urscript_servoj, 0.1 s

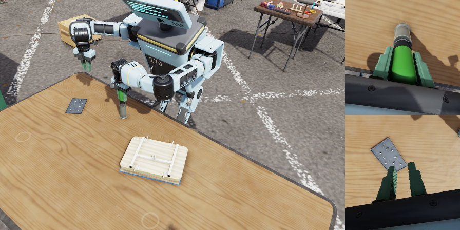R joints 102 69 -63 123 95 -106 39, 398 -331 260, -1 -1 -100, -26 97 0, 20. L joints 110 -2 -94 98 85 -86 101, 361 -97 145, -1 0 -100, 1 -100 0, 33. Torso joints 429. Base. Camera 1232 803 1094, -64 -40 -65, -58 81 7
servoj([1.7772, 1.1995, -1.1032, 2.1548, 1.6543, -1.8443, 0.6823]) # right
rq_move(208) # right
servoj([1.9133, -0.0393, -1.6458, 1.7066, 1.4872, -1.5086, 1.7633]) # left
rq_move(179) # left
set_torso([0.429])
set_base([0.000, 0.000, 0.0000])

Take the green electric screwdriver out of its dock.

servoj([1.9127, -0.0386, -1.6452, 1.7070, 1.4873, -1.5074, 1.7629]) # left
rq_move(202) # left
